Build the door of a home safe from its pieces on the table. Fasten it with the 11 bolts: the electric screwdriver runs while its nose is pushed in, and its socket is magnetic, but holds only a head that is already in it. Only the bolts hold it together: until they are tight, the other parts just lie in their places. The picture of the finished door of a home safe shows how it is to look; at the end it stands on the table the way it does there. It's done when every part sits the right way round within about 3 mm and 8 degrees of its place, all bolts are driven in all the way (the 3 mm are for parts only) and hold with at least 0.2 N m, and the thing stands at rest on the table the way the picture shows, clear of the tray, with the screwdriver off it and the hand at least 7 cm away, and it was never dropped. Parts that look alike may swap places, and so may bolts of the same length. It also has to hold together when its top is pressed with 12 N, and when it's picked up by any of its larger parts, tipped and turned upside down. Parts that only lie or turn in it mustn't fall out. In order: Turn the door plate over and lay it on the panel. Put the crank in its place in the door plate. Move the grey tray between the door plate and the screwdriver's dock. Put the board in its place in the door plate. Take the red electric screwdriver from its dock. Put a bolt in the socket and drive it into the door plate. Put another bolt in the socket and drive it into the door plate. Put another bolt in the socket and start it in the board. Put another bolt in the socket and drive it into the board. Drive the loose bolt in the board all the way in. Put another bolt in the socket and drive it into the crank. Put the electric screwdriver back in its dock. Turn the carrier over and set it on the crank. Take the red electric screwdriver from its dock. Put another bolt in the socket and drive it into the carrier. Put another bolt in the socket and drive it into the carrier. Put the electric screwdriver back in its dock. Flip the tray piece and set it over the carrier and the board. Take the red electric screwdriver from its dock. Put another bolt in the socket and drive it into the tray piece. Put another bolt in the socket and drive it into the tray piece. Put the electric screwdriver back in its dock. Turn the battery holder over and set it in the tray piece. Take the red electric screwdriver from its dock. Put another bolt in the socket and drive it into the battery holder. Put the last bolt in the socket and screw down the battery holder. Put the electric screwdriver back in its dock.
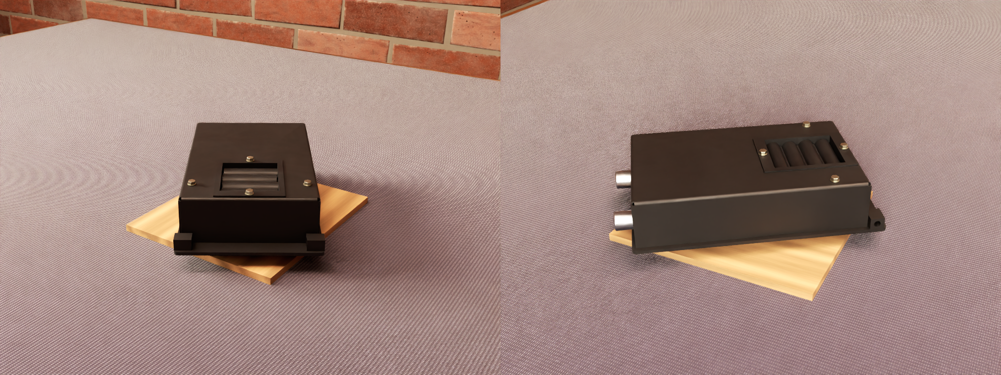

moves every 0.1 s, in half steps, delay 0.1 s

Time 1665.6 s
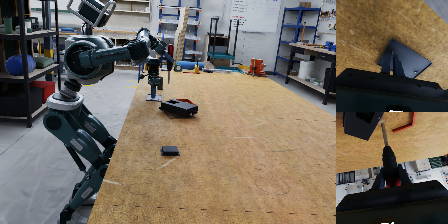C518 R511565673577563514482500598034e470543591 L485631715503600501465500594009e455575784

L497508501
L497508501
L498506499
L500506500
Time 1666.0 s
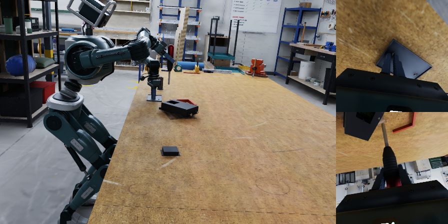C518 R511565673577563514482500598034e470543591 L484632715503600501462500593009e455576784

L500508500
L500508500
L500500500
hold
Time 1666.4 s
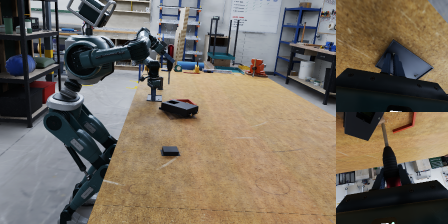C518 R511565673577563514482500598034e470543591 L484633715503600501462500593009e455576784

hold
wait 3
L500500500500500500491
hold
hold
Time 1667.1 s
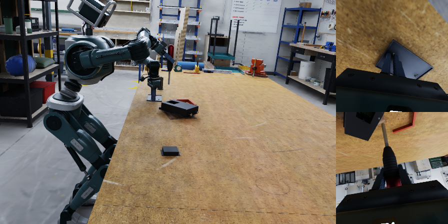C518 R511565673577563514482500598034e470543591 L484633715503600501462500593005e455576784

hold
hold
hold
hold
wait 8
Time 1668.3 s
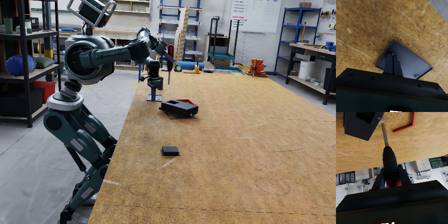C518 R511565673577563514482500598034e470543591 L484633715503600501462500593002e455576784

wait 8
L500494500
L501486498500498500500
L503478495494492498500
L506472492485484497500
L510470485471470497500
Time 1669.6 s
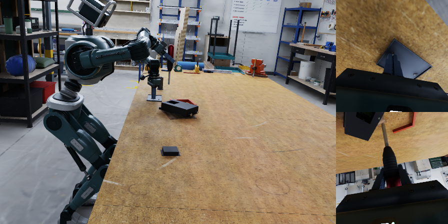C518 R511565673577563514482500598034e470543591 L485631715503600499460502592002e454575785

L515470477459458497500
L522474471450450500500
L523478469445448504500
L523478469442448507500
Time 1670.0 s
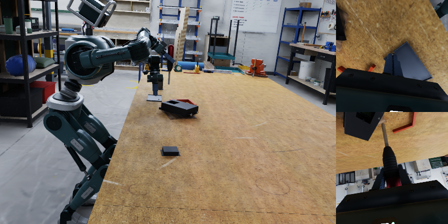C518 R511565673577563514482500598034e470543591 L489624709510594468432530567002e445577793

L523478469442452512500
L522478471441454516500
L523478472440458522500
R498498506 L522476474439462527500
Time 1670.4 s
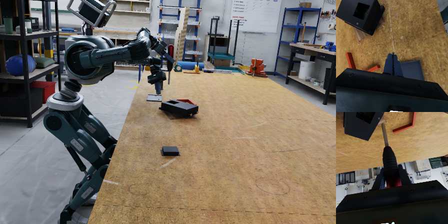C518 R511565673577563514482500598034e470543591 L493620704518577439413541527002e438581797

R494500516 L522474474438464528500
R492502531 L520474473438470531500
R490502544 L520474473441476531500
R490504551 L523476469451482527500
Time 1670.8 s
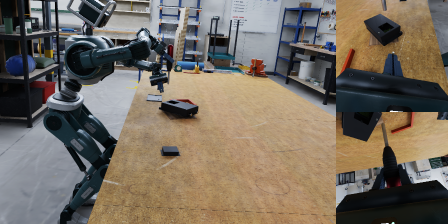C518 R510566676577563514482501598034e471543594 L498614698524548415404524487002e433587798

R490508548 L520480466460486524500e509534479
R491514535 L515484462476492515500
R493516522 L512490464489498505500
R496514509 L507494471497500501500
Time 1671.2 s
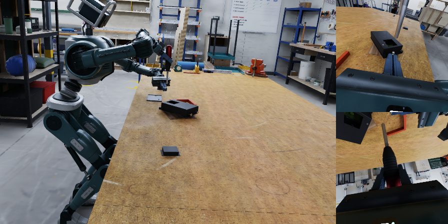C518 R508569687577563514482501598034e474543605 L503609690527525407404500472002e435595793

R499510502 L503498481
L501498491
R500500500
hold
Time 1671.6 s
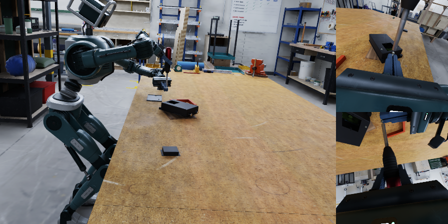C518 R508570687577563514482501598034e474543605 L503609686527524407404500472002e437595791

hold
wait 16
R498500499
R498502499
R498506499
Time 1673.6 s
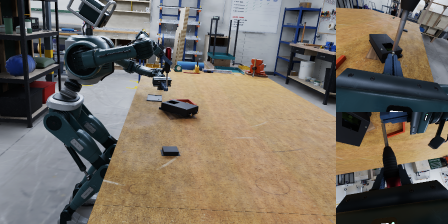C518 R508571687577563514482501598034e474543605 L503609686527524407404500472002e437595791

R498508499
R499508497
R499506497
R498504499
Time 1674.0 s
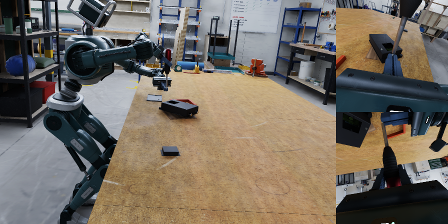C518 R508573687577563514482501598034e474545604 L503609686527524407404500472002e437595791

R498504499 L500498500
R498506499
hold
hold
